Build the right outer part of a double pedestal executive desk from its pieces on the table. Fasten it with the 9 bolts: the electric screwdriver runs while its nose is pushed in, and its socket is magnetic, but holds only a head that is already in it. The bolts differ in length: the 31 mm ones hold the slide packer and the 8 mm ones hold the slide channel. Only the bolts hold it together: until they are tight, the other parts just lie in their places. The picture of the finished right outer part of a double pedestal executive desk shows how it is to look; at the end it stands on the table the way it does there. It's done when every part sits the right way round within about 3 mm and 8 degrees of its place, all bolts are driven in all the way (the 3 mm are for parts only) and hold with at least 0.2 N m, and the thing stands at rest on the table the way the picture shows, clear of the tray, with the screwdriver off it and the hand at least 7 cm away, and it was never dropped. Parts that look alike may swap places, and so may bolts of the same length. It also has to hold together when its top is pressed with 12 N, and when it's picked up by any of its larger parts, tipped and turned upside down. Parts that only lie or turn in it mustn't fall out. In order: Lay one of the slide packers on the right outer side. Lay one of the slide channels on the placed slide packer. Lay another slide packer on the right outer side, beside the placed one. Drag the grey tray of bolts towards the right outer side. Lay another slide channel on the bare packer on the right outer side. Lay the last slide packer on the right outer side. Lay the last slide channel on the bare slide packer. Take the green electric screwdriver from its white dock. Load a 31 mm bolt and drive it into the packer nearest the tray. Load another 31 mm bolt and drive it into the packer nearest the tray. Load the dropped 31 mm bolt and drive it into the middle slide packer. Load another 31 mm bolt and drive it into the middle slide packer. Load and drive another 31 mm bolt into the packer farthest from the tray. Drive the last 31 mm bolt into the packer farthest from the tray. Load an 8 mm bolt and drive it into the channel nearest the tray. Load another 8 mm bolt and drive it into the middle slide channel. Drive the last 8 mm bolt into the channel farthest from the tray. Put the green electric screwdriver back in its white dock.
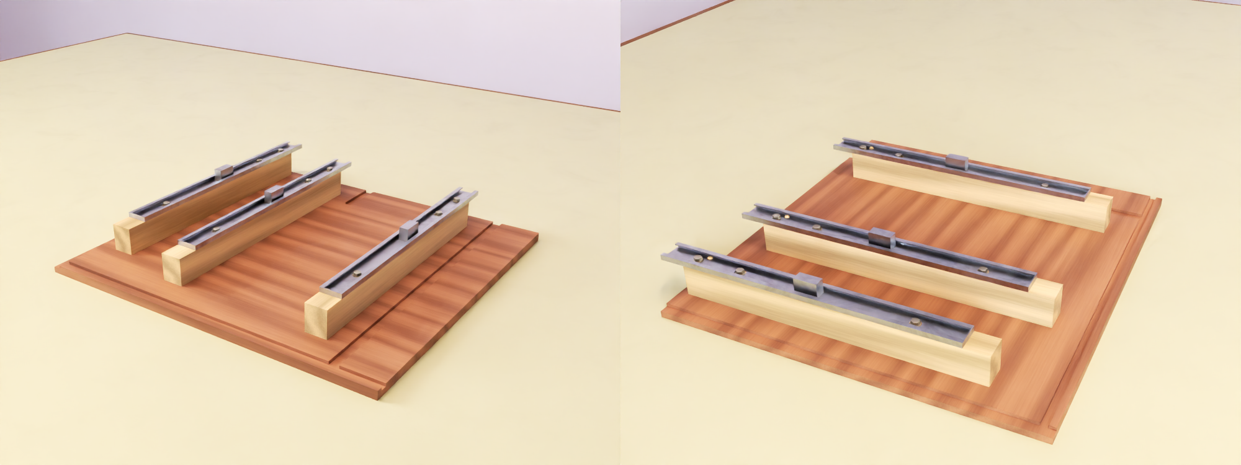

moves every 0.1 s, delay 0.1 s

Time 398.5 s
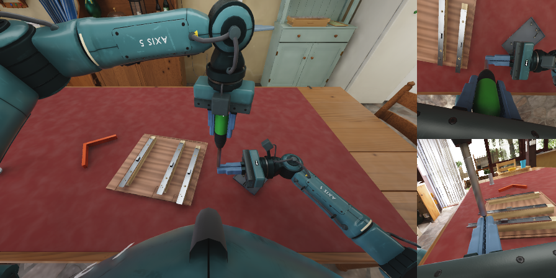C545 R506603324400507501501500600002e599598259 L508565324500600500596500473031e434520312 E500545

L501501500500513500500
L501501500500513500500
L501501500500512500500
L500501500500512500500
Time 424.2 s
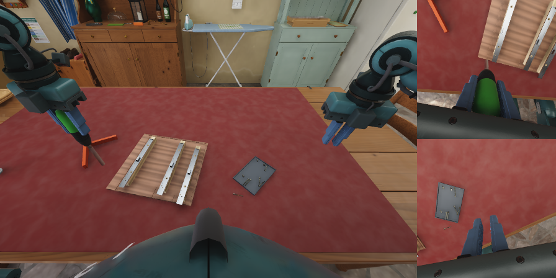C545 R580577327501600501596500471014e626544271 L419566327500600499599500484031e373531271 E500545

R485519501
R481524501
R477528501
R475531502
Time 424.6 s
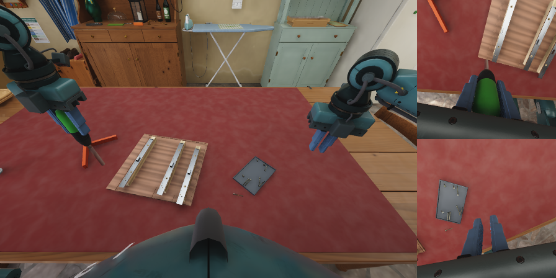C545 R573586327501600501596500471014e623549275 L419566327500600499599500484031e373531271 E500545

R474532502500500501500
R474532502
R475531502
R475532501
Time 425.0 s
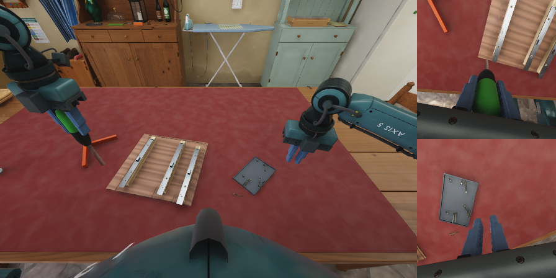C545 R561601328500600501596500471014e618556280 L419566327500600499599500484031e373531271 E500545

R475533501
R477532501
R480530501
R485527501
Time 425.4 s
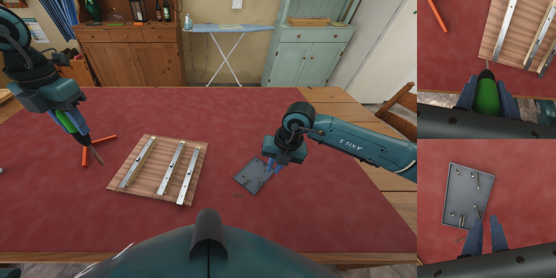C545 R551615329500600501596500471014e611563285 L419566327500600499599500484031e373531271 E500545

R489523501
R494517501
R498513500
R500508500
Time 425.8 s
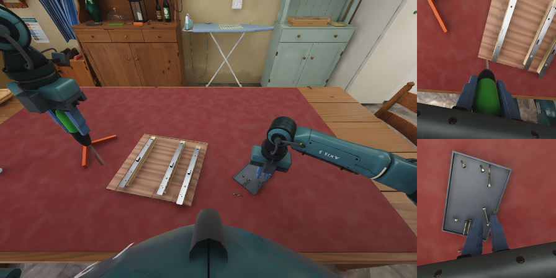C545 R547624329500600501596500471014e609567286 L419566327500600499599500484031e373531271 E500545

R500505501
hold
hold
hold
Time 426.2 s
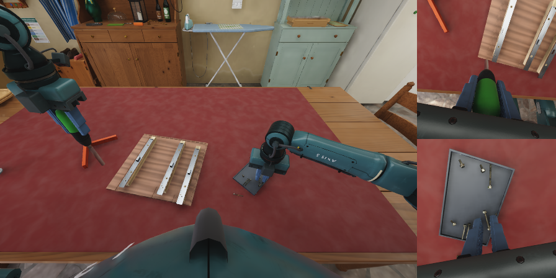C545 R547626329500600501596500472014e608568286 L419566327500600499599500484031e373531271 E500545

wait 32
R501501501500500500497
R502504505500500500507
R502506508
R502506508
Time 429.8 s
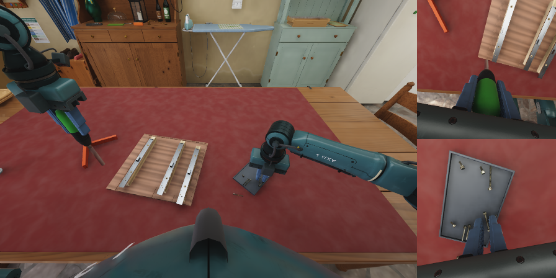C545 R547627331500600501596501472011e608568286 L419566327500600499599500484031e373531271 E500545

R502505507
R501503504
R500501501
hold
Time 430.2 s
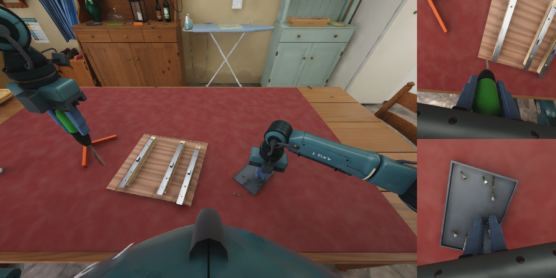C545 R548629333500600501596500472011e607569287 L419566327500600499599500484031e373531271 E500545

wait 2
R500501500
R500501499500500500496
R500501499
hold
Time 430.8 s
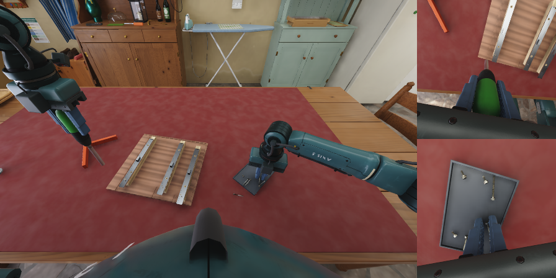C545 R548630333500600501596500472007e607569286 L419566327500600499599500484031e373531271 E500545

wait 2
R499501502
R497501504
R496501505
R496501506500500500503
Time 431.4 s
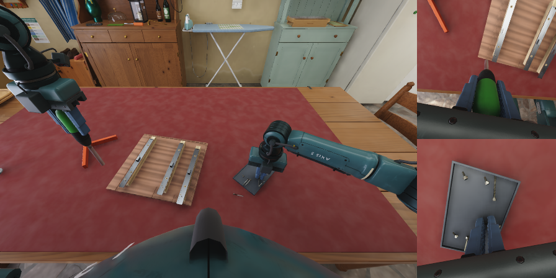C545 R547630334500600501596500472007e606569287 L419566327500600499599500484031e373531271 E500545

R497500504
hold
R500498500
R500495500
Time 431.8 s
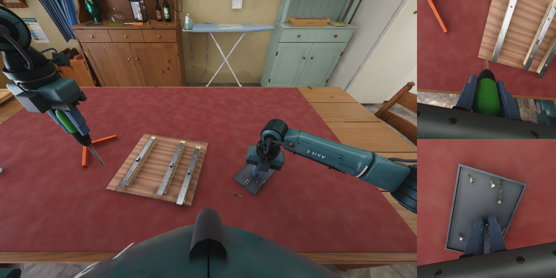C545 R546630335500600501596500472010e605569288 L419566327500600499599500484031e373531271 E500545

R499495495
R497498488
R497500489
R499500495
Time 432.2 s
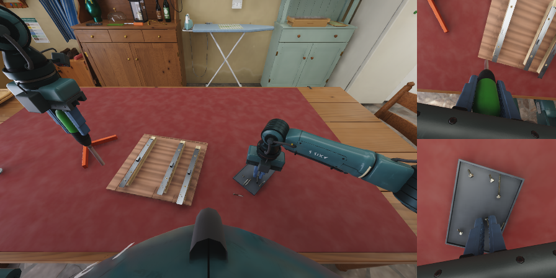C545 R545628332500600501596500472010e606569287 L419566327500600499599500484031e373531271 E500545

hold
hold
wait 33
R500501499500500500503
R500502498500500500503
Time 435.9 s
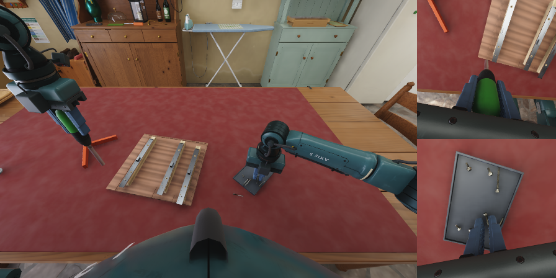C545 R545629332500600501596500471010e606569287 L419566327500600499599500484031e373531271 E500545

R500502498500500500503
R500501499500500500495
R500500500
hold
